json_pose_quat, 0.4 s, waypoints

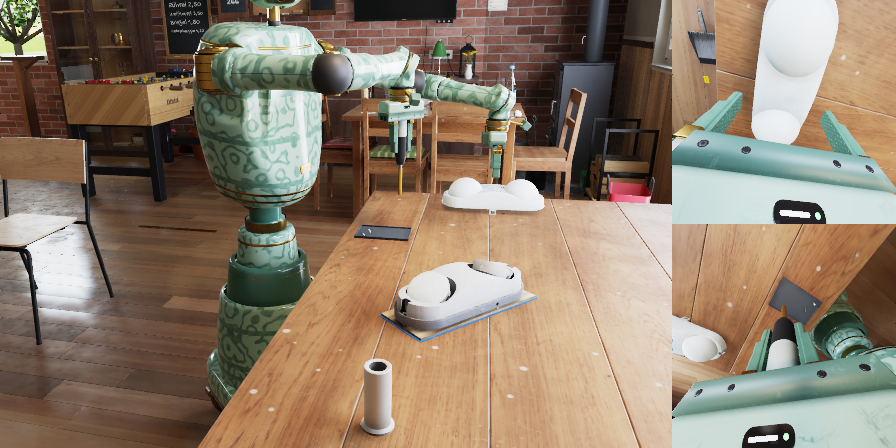R 421 42 245, 0 0 -100, -52 -85 0, 30. L 587 393 126, 0 0 -100, 29 -96 0, 110. Base. Camera 995 -1344 542, -46 83 -32, 88 48 -2
{"right": {"position": [0.421, 0.042, 0.245], "rotation": [0.001, -0.962, 0.272, 0.001], "gripper": 0.030}, "left": {"position": [0.587, 0.393, 0.126], "rotation": [0.001, -0.989, -0.148, -0.001], "gripper": 0.110}, "base": [0.000, 0.000, 0.000]}

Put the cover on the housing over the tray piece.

{"right": {"position": [0.420, 0.042, 0.246], "gripper": 0.000}, "left": {"position": [0.587, 0.391, 0.064]}}
